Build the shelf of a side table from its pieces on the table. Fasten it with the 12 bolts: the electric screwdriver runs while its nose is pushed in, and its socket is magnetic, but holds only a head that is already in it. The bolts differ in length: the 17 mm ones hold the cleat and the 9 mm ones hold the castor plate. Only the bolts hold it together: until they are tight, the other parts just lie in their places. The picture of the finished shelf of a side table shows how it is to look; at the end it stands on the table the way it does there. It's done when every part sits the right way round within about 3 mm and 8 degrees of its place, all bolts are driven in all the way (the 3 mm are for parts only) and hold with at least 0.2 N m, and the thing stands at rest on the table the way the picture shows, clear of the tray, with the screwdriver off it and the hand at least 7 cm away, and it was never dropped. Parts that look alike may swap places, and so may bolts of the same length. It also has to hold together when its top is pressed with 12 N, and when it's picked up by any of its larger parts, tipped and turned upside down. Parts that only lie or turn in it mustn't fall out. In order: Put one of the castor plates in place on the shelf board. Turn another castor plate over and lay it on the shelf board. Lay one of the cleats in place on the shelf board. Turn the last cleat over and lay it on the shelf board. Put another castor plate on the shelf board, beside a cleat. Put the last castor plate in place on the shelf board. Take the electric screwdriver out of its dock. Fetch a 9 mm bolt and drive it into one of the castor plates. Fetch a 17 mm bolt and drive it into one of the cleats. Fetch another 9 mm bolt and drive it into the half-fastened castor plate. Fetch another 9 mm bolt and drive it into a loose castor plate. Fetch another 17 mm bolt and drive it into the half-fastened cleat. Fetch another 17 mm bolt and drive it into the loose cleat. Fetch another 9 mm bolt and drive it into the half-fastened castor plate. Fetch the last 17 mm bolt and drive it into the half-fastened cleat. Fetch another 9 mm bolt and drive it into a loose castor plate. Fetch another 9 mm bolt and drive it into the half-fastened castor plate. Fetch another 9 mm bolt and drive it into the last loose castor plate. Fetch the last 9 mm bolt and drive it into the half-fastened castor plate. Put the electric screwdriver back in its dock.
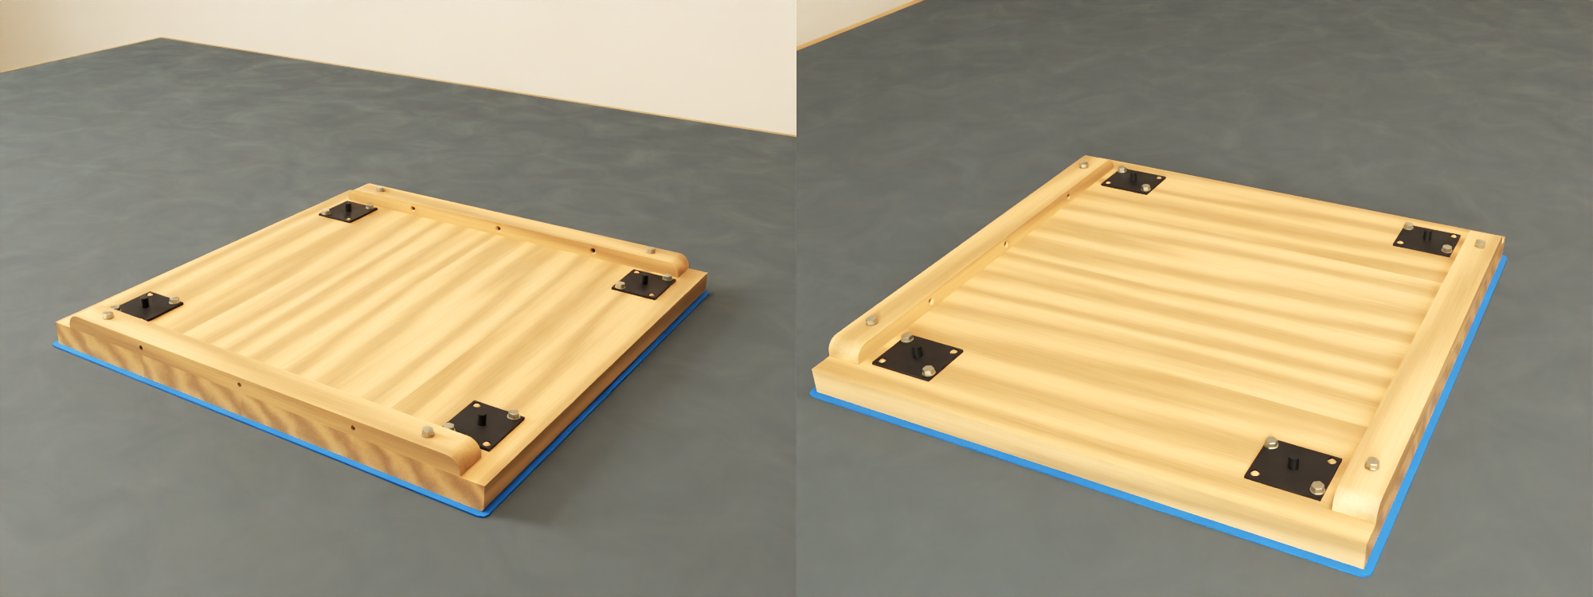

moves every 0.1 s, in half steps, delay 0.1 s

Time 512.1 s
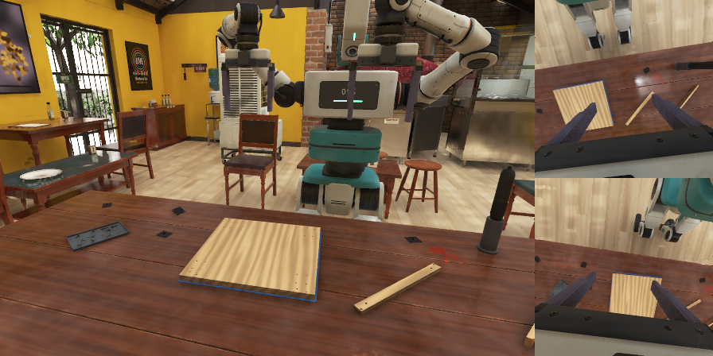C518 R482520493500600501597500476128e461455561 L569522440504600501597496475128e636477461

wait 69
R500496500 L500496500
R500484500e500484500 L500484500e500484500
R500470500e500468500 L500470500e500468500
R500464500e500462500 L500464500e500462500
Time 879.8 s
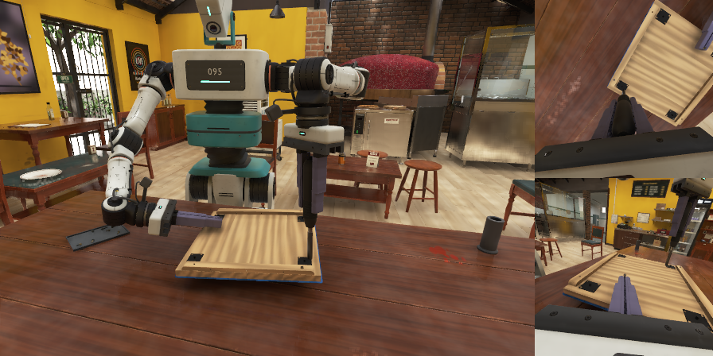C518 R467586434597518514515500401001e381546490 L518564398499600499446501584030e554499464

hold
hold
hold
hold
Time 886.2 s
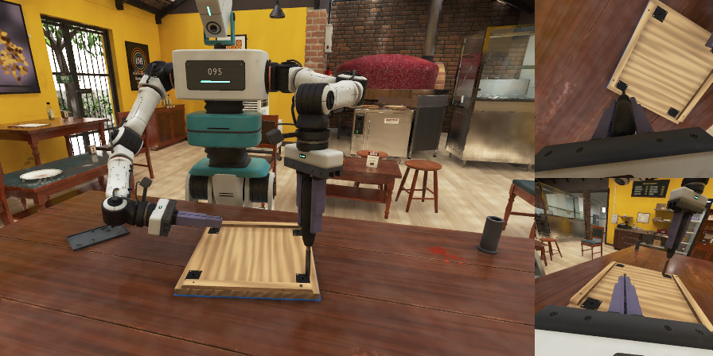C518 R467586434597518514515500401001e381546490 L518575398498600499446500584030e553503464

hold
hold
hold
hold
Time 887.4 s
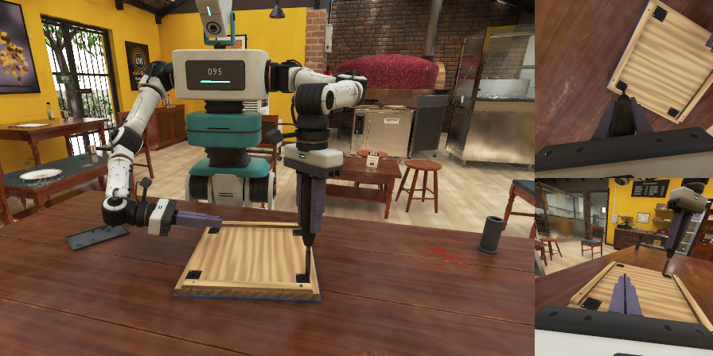C518 R467586434597518514515500401001e381546490 L518575398498600499446499584030e553503464

hold
hold
hold
hold
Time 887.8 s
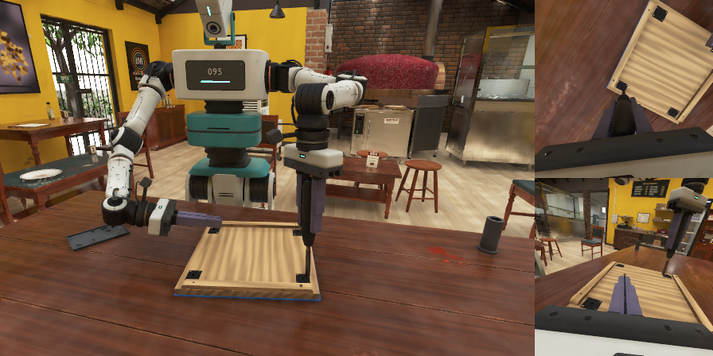C518 R467586434597518514515500401001e381546490 L518575398498600499446500584030e553503464

hold
hold
hold
hold
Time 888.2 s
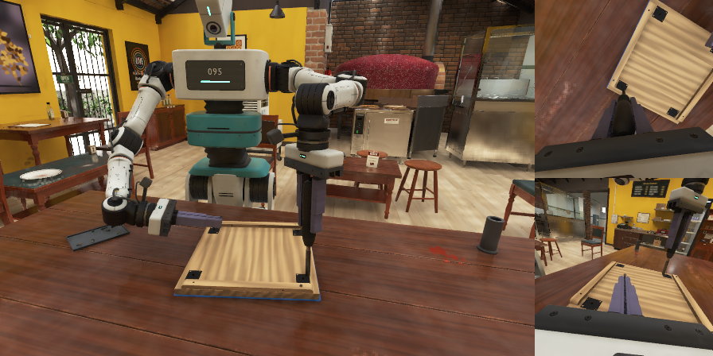C518 R467586434597518514515500401001e381546490 L518575398498600499446499584030e553503464

hold
hold
hold
hold
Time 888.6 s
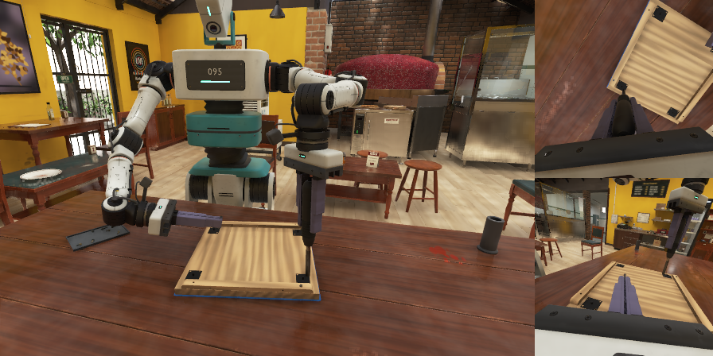C518 R467586434597518514515500401001e381546490 L518575398498600499446500584030e553503464

hold
hold
hold
hold
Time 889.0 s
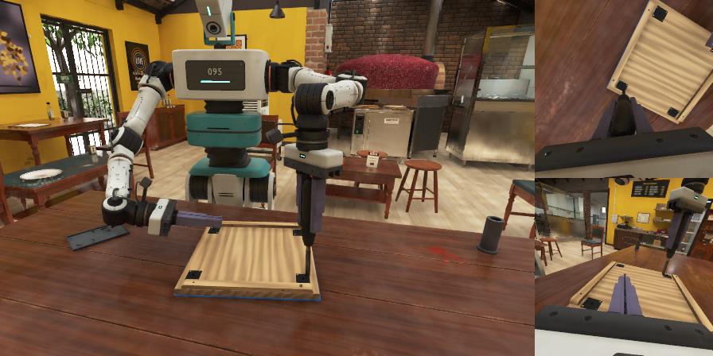C518 R467586434597518514515500401001e381546490 L518575398498600499446499584030e553503464

hold
hold
hold
hold
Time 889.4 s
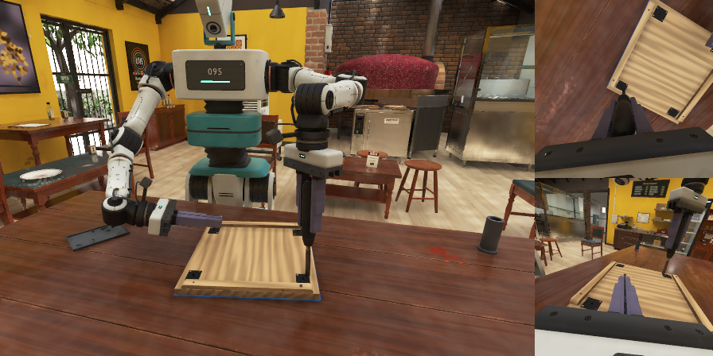C518 R467586434597518514515500401001e381546490 L518575398498600499446500584030e553503464

hold
hold
hold
hold
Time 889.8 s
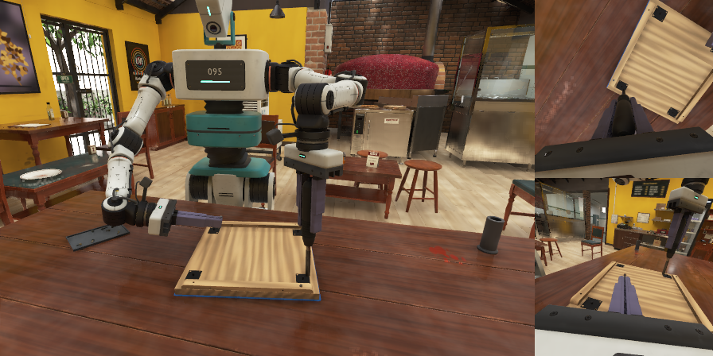C518 R467586434597518514515500401001e381546490 L518575398498600499446500584030e553503464

hold
hold
hold
hold
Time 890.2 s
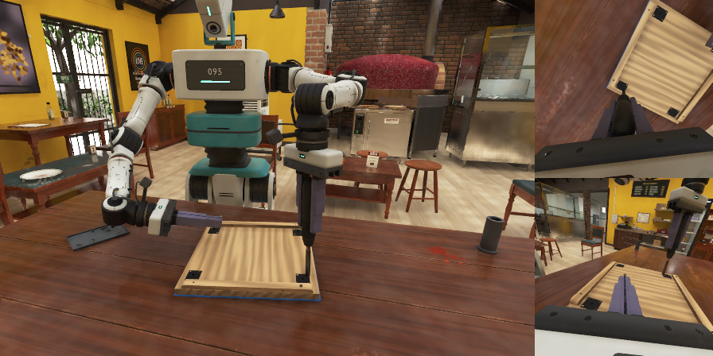C518 R467586434597518514515500401001e381546490 L518575398498600499446499584030e553503464

hold
hold
hold
hold
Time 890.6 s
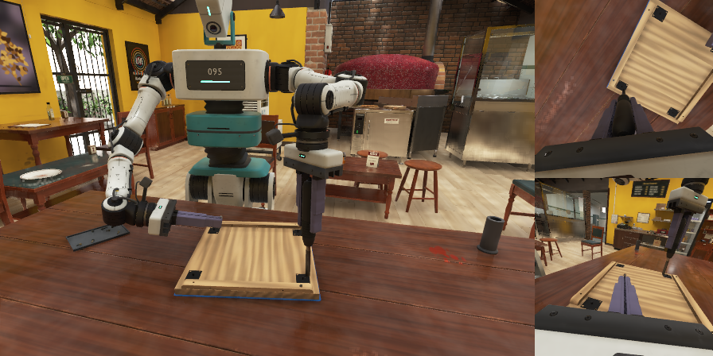C518 R467586434597518514515500401001e381546490 L518575398498600499446500584030e553503464

hold
hold
hold
hold
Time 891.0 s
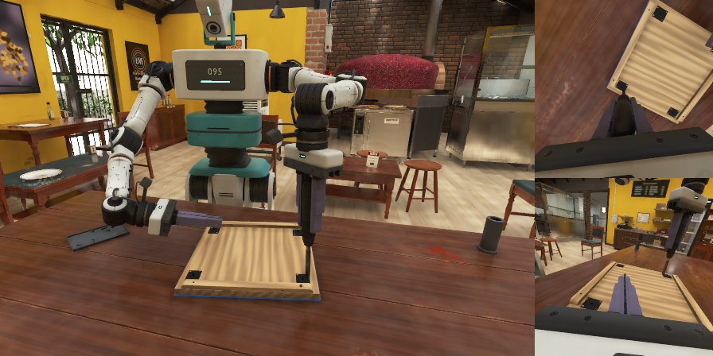C518 R467586434597518514515500401001e381546490 L518575398498600499446500584030e553503464

hold
hold
hold
hold
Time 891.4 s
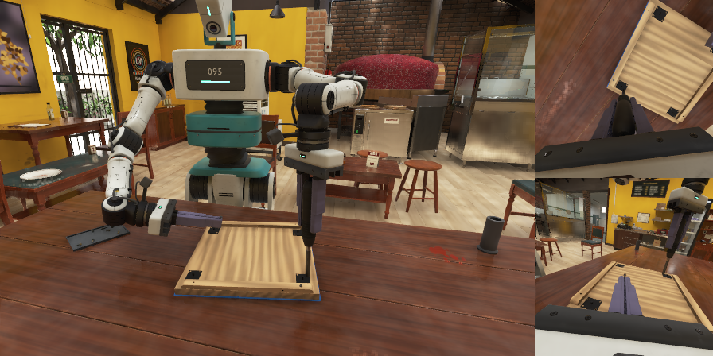C518 R467586434597518514515500401001e381546490 L518575398498600499446499584030e553503464

hold
hold
hold
hold
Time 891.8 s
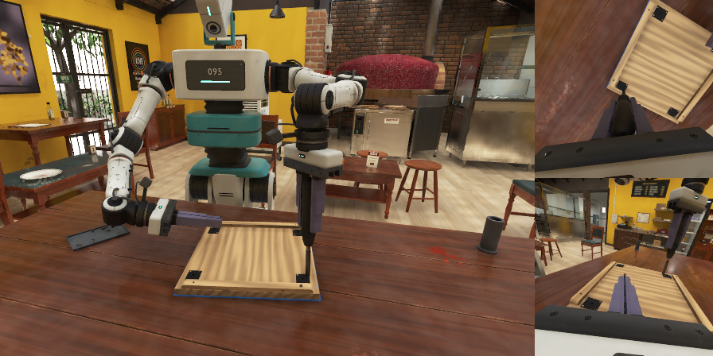C518 R467586434597518514515500401001e381546490 L518575398498600499446500584030e553503464

R506500497500504502500
R517502491501510506500
R535504481504518511500
R552506470506528519500 L497494505505500503500
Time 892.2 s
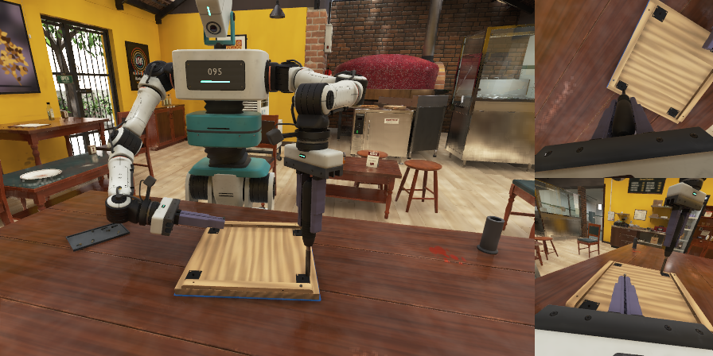C518 R470586433597522509509501400001e380547491 L518575398498600499446500584030e553503464

R568510461507538525500e479500506
R577514456507548527500 L499494504503500504500
R566510462504542522500
R544502476502528512500
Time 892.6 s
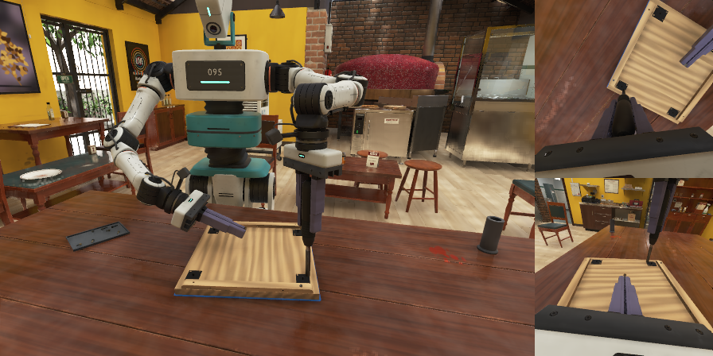C518 R486589424590539483479505402001e377547491 L518575398498600499446500584030e554504464

R529500483501520508500 L498496502
R524502486501516508500
R524504486501516508500
R523504484502518510500
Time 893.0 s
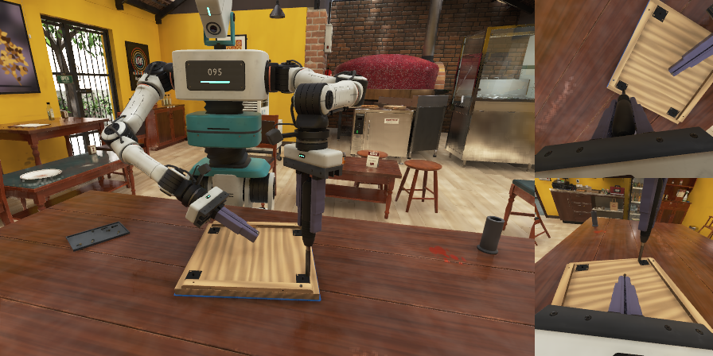C518 R493590419584546470464504407001e379542486 L518575398498600499445500584030e554504464

R522502486501516508500
R521504490503512506500e528464473
R521504490503512506500e527492491 L498496502502500502500
R522502488501514506500e527514503
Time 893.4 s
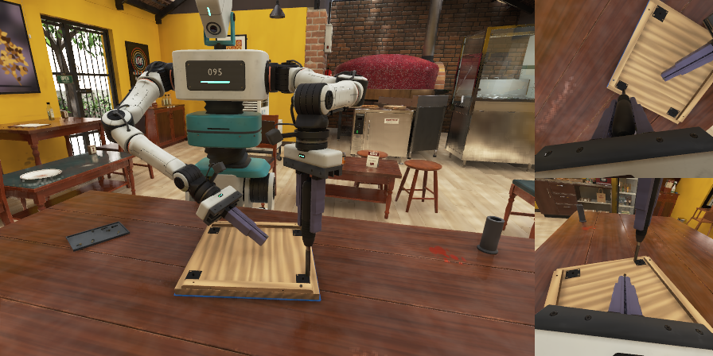C518 R498591416578550462454503411001e384531478 L518575398498600499446500584030e554504464

R522502486501514504500 Le500492498
R520502486501514504500
R518502487501514506500
R518506487501516506500e539536525
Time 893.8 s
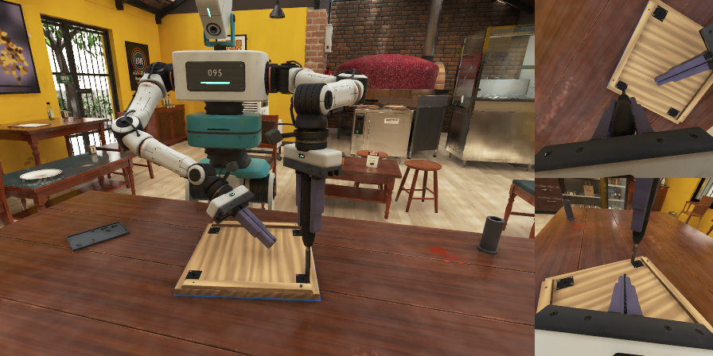C518 R503592413571554455445502416001e390536480 L518575398498600498446501584030e554503464

R520514486499516506500 L500498502
R516520489499514504500 L500498502
R511520494500508502500 L500498502502500502500
R504516499
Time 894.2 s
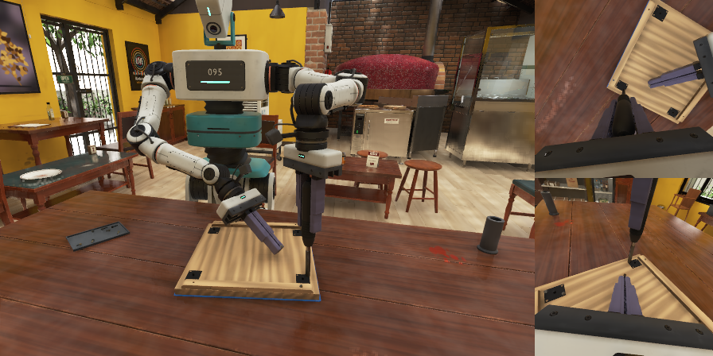C518 R507595410564557448437500422001e399542484 L518575398498600499446500584030e554502464

R500510500
R500506500
hold
L502498502503500504500
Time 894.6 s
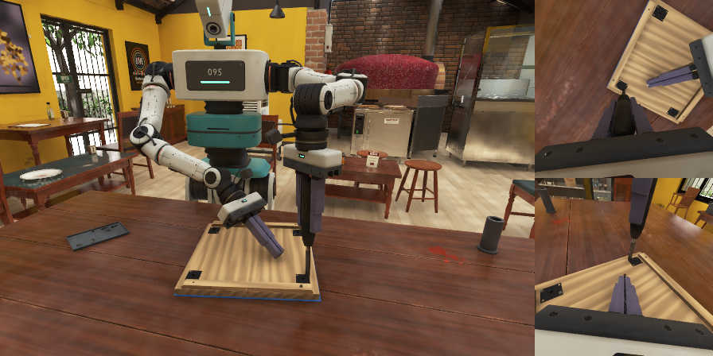C518 R507598410564557448437500423001e401544485 L518575398498600499446500584030e554502464

hold
hold
hold
hold
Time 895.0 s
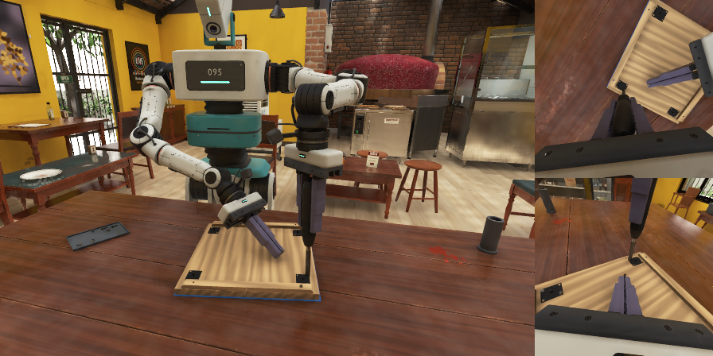C518 R507598410564557448437500423001e401544485 L518575398498600499446500584030e554503464

R500502500
R500504500
R500504502
R500504500
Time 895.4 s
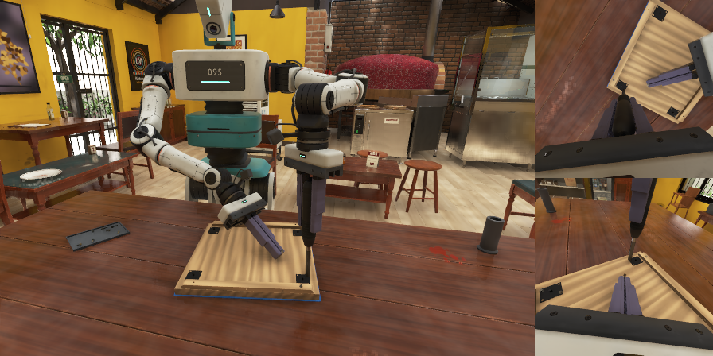C518 R507598410564557448437500423001e401544485 L518575398498600499446500584030e554503464

R500504500
R500504500
R500506500
hold
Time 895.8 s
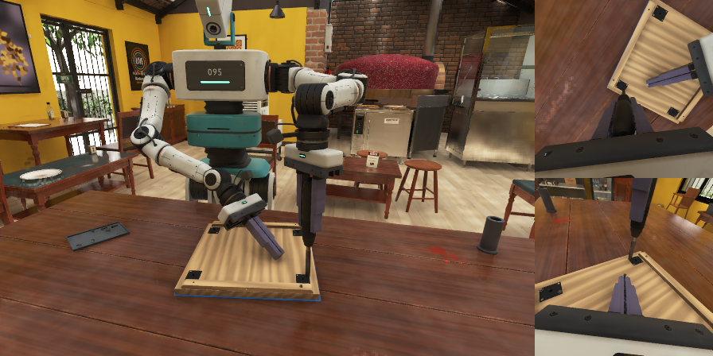C518 R507599410564556447437500423001e401544486 L518575398498600498446500584030e554503464

R498508500
hold
hold
hold
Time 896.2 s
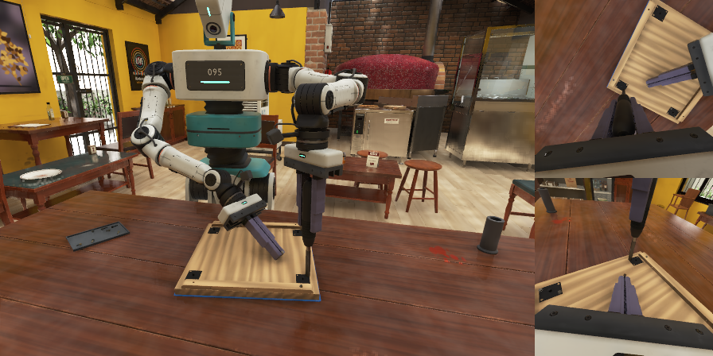C518 R507599410564556447437500423001e401544486 L518575398498600498446500584030e554503464

hold
hold
hold
hold
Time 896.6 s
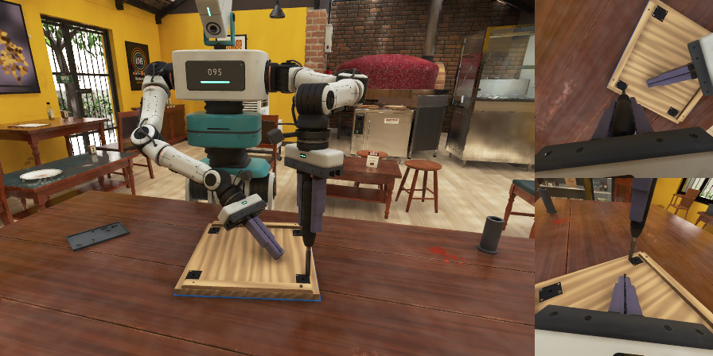C518 R507599410564556447437500423001e401544486 L518575398498600498446500584030e554503464

hold
hold
hold
hold
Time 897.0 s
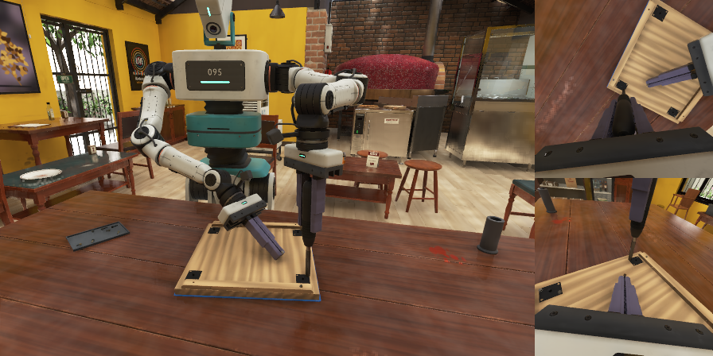C518 R507599410564556447437500423001e401544486 L518575398498600498446500584030e554503464

hold
hold
hold
hold
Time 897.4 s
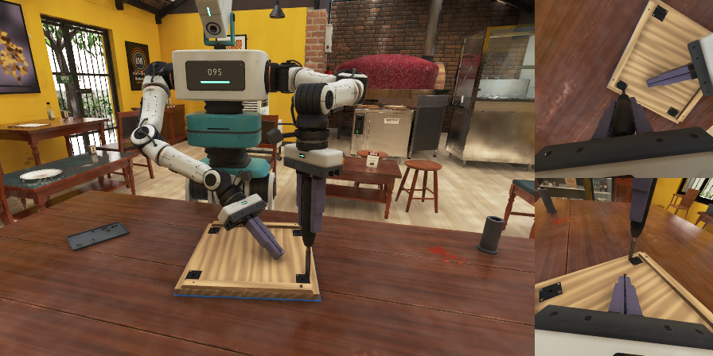C518 R507599410564556447437500423001e401544486 L518575398498600498446500584030e554503464

hold
hold
hold
L500500500
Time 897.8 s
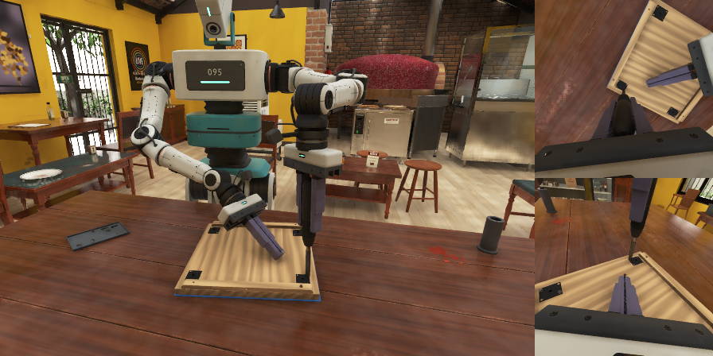C518 R507599410564556447437500423001e401544486 L518575398498600498446501584030e554503464

hold
L498500500502500502500
L500500500
hold
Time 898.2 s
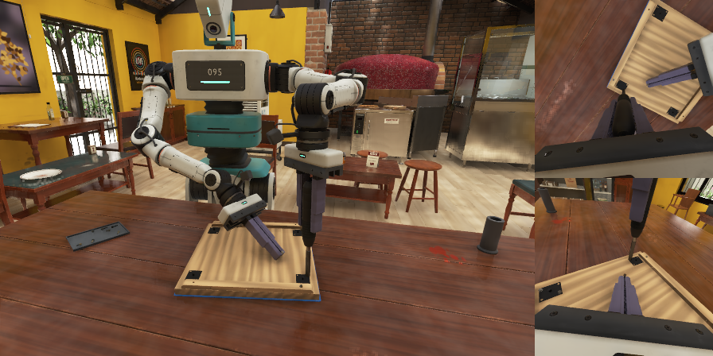C518 R507599410564556447437500423001e401544486 L518575398498600499445500584030e554503464

hold
hold
hold
hold
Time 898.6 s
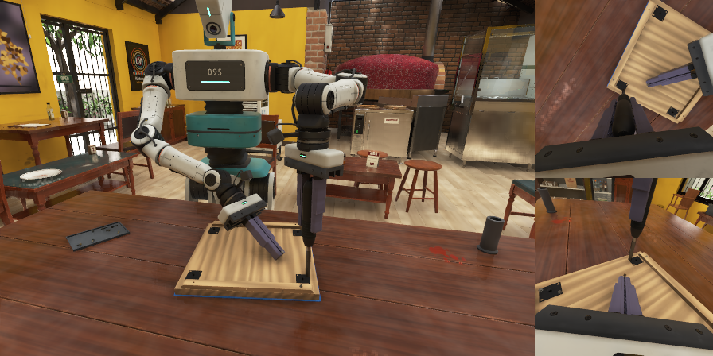C518 R507599410564556447437500423001e401544486 L518575398498600499445500584030e554503464

hold
hold
hold
hold
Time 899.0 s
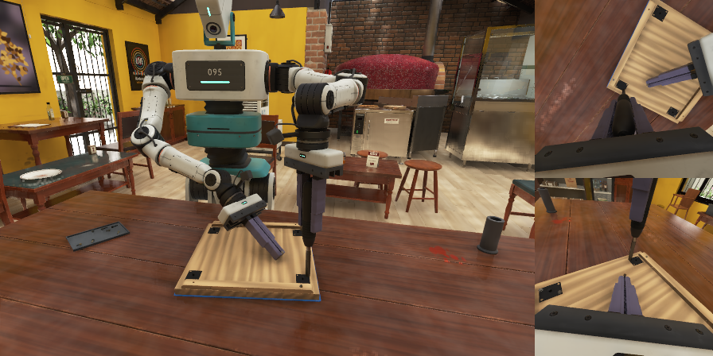C518 R507599410564556447437500423001e401544486 L518575398498600499445500584030e554503464

hold
hold
hold
hold
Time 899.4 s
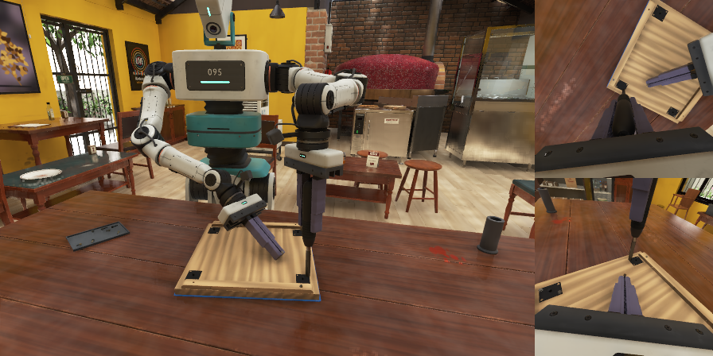C518 R507599410564556447437500423001e401544486 L518575398498600499445500584030e554503464

hold
hold
hold
hold
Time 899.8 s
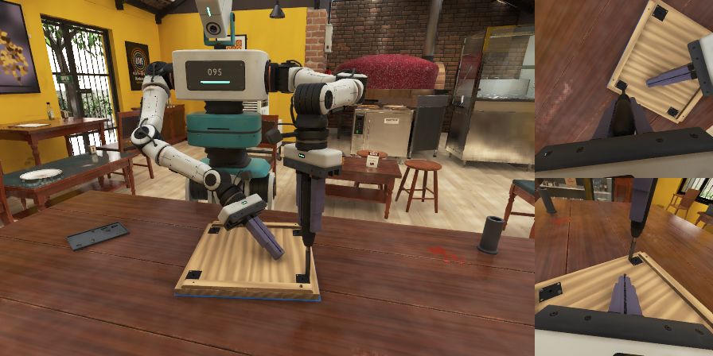C518 R507599410564556447437500423001e401544486 L518575398498600499446500584030e554502464

hold
hold
hold
hold
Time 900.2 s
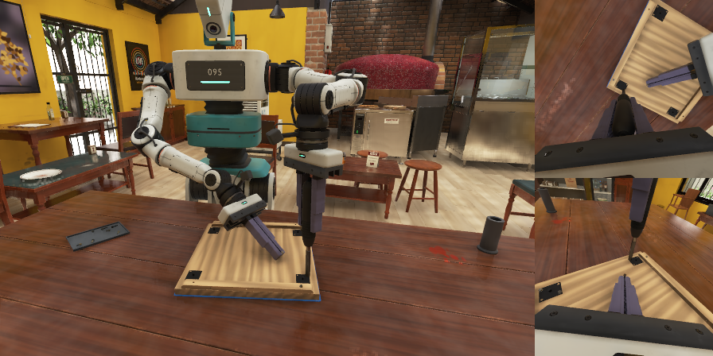C518 R507599410564556447437500423001e401544486 L518575398498600499446500584030e554502464

hold
hold
hold
hold
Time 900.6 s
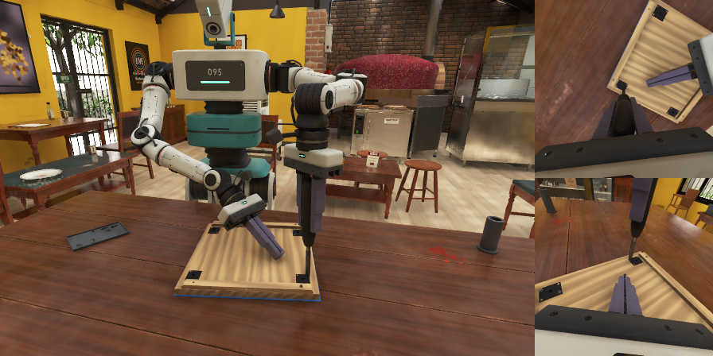C518 R507599410564556447437500423001e401544486 L518575398498600499446500584030e554502464

R498510500
hold
R498512500
R498514500
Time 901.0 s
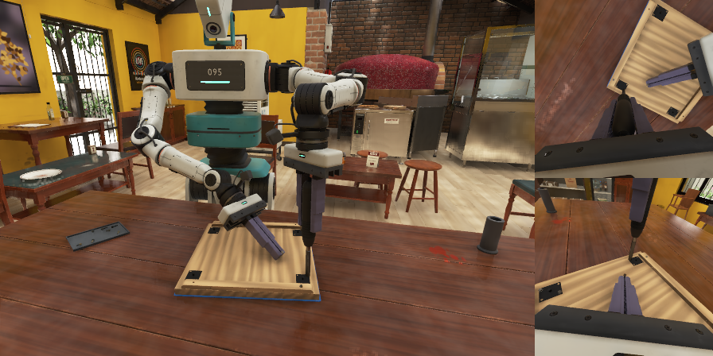C518 R507599410564556447437500423001e401544486 L518575398498600499446500584030e554503464

R498516500 L498500500
hold
L498498500
L500496500
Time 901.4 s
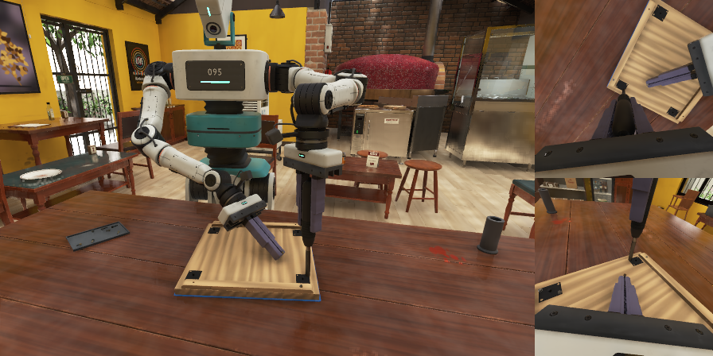C518 R508599410564555447437499422001e401544486 L518575398499600498445501584030e554503464

L498496500502500502500
L498494500
L500492498
L498490498
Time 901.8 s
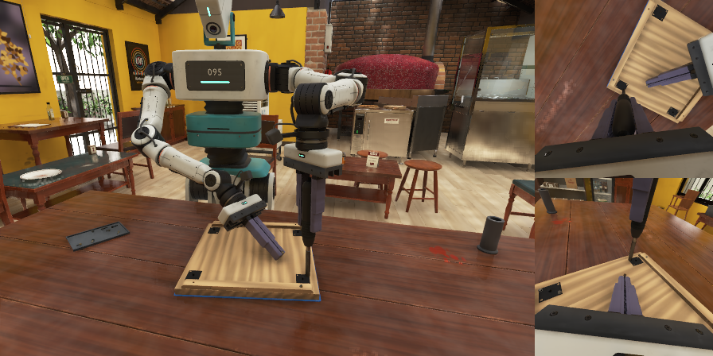C518 R508599410564555447437500422001e401544486 L518575398498600499446500584030e554502464

hold
L500486498
L500486500
L498484502500500502500
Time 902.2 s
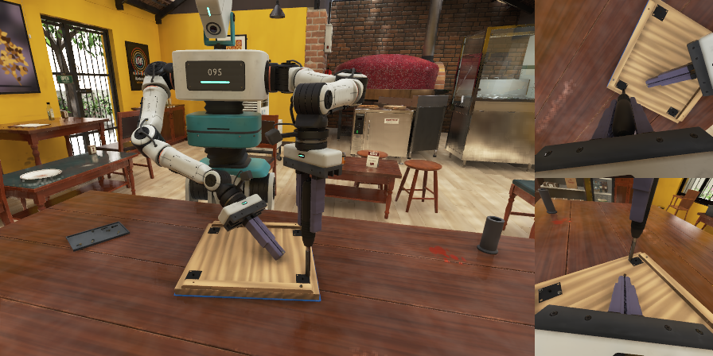C518 R508599410565555447437500422001e401544486 L518575398499600499446500584030e554502464

hold
L496484501
hold
hold
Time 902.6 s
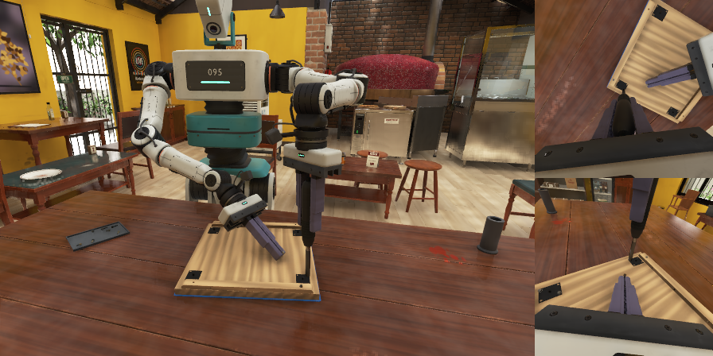C518 R508599410565555447437500422001e401544486 L518575398499600498446501584030e554502464

hold
hold
hold
hold
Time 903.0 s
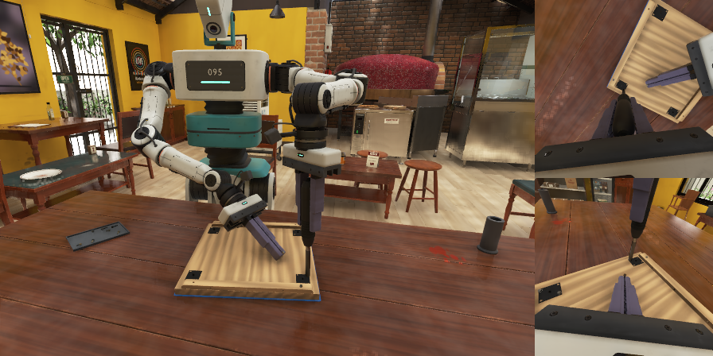C518 R508598410565555447437500422001e401544486 L518574398499600498446501584030e554502464

hold
hold
hold
hold
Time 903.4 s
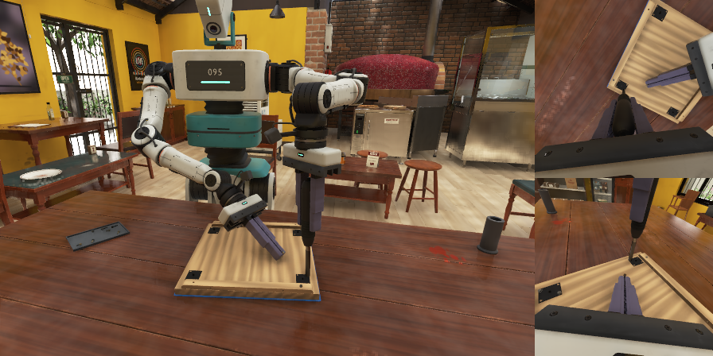C518 R508598410565555447437500422001e401544486 L518574398499600498446501584030e554502464

hold
hold
hold
hold
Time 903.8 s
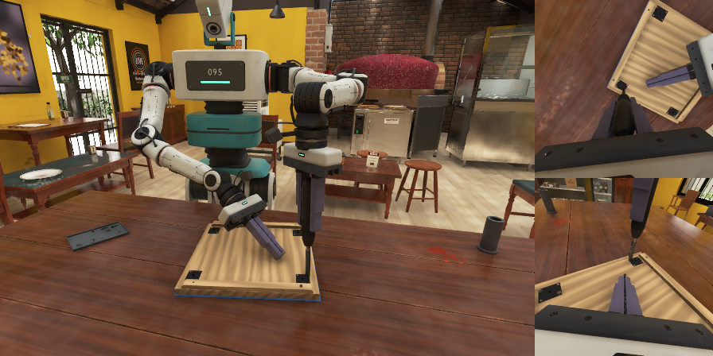C518 R508598410565555447437500422001e401544486 L518574398498600499446500584030e554502464

hold
hold
hold
hold
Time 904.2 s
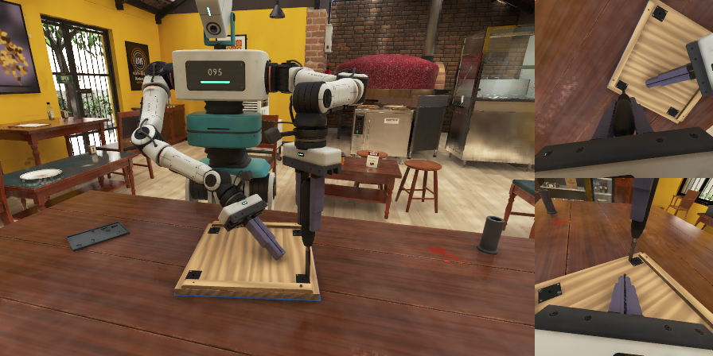C518 R508598410565555447437500422001e401544486 L518574398499600498446501584030e554502464

hold
L498488502
hold
hold
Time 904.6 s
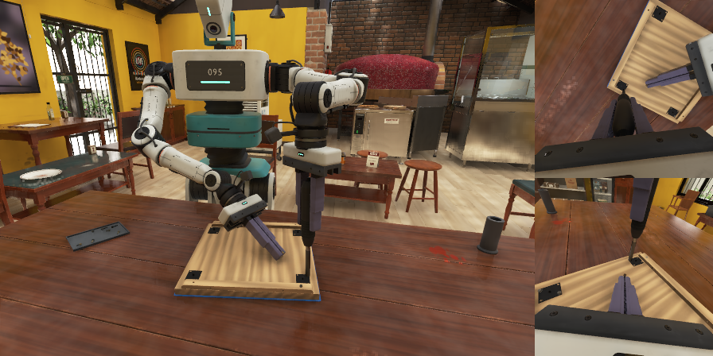C518 R508598410565555447437500422001e401544486 L518574398499600498446501584029e554502464

hold
hold
L498490502
L498488502
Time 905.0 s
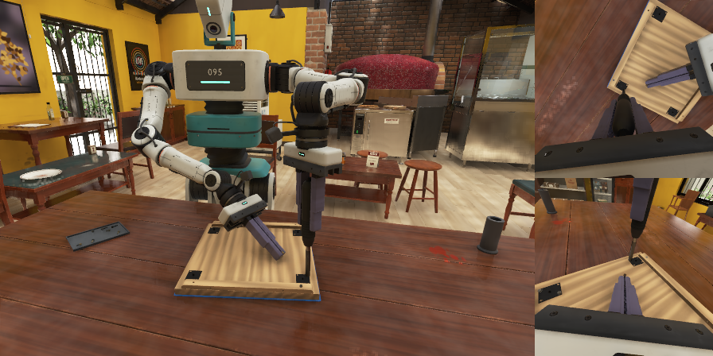C518 R508598410565555447437500422001e401544486 L518574398498600498446500584030e554502464

hold
hold
hold
hold
